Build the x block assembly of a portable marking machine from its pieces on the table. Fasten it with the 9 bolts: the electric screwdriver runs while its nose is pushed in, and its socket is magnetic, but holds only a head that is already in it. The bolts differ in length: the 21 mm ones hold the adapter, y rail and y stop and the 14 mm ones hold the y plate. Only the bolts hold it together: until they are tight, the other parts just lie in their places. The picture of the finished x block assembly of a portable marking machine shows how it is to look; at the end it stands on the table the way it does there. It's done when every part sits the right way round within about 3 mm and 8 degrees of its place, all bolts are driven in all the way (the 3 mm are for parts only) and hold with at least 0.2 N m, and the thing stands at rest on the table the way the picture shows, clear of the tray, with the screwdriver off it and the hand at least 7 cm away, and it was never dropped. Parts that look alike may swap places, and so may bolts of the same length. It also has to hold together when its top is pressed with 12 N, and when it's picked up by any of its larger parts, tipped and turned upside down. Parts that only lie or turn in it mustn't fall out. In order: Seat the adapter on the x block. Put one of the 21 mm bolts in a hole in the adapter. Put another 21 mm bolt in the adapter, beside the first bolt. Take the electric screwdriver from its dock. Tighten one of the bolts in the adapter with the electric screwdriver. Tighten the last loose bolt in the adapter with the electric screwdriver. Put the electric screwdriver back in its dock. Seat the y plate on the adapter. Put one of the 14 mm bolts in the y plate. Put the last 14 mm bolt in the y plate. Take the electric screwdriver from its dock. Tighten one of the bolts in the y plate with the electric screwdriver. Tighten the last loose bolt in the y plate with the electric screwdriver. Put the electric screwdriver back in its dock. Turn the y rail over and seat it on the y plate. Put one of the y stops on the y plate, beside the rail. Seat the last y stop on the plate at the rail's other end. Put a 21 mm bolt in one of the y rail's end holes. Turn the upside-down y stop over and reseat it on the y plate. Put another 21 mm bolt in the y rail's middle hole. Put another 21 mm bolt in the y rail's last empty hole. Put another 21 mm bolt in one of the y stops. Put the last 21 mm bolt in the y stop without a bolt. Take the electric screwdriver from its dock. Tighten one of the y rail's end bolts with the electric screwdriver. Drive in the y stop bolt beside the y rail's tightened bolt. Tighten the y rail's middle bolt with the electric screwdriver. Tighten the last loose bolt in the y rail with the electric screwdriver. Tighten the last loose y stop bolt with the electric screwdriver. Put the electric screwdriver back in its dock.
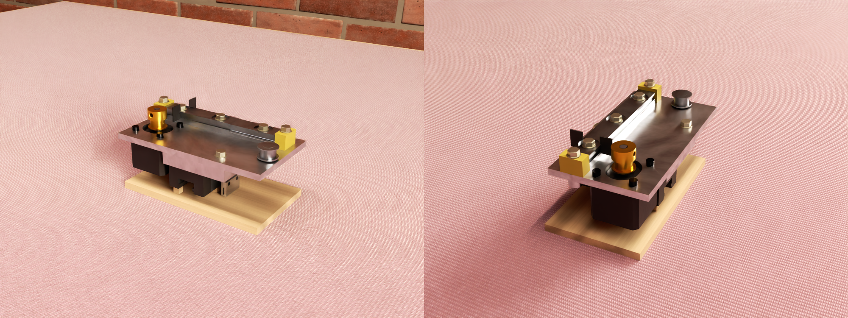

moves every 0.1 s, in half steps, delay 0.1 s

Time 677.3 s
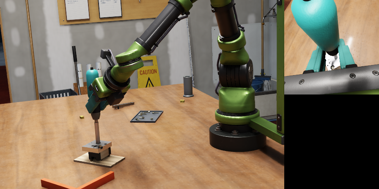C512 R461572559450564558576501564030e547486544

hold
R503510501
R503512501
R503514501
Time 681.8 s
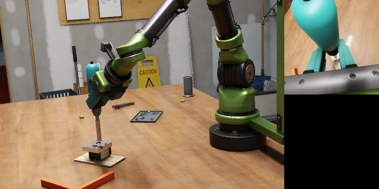C512 R463566550451565558576500565030e545484551

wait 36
R500502500
R501508502
R501512502
R500510500
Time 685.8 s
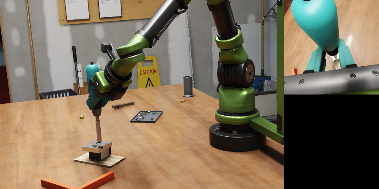C512 R463567550451565558576500565030e545485550

R500508500
R500508500
R500506500
R502506499
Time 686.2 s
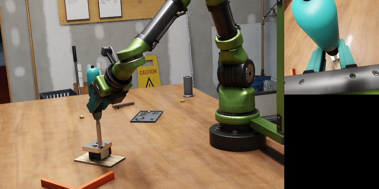C512 R463569550451565558576500565030e544485549

R502506499
R502506499
R502508499
R502510499
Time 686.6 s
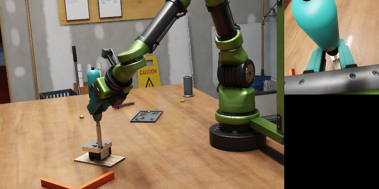C512 R463570550451565558576500564030e544485549

R502510499
R502512499
R502512499
R502512499
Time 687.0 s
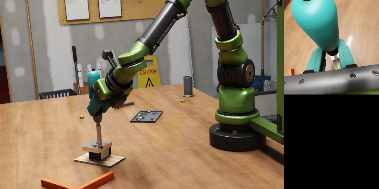C512 R463571550451564559576500564030e543486548

R503514501
hold
R503516501
hold
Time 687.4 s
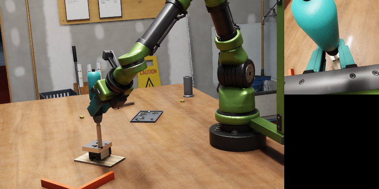C512 R463571550451564559576500564030e543486548

hold
hold
hold
hold
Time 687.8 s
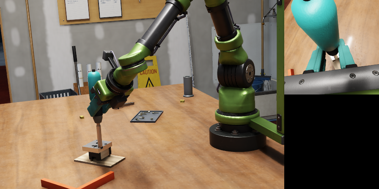C512 R463572550450564559576500564030e543486548

R501516502
hold
hold
hold
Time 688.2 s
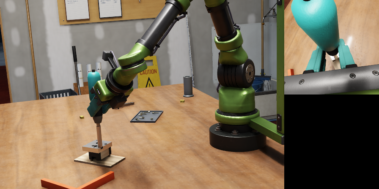C512 R463572550451564559576500564030e543486548

hold
hold
R503516501
hold
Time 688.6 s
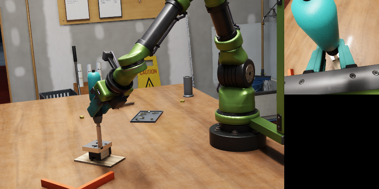C512 R463572550451564559576500564030e543486548

hold
hold
hold
R501516502
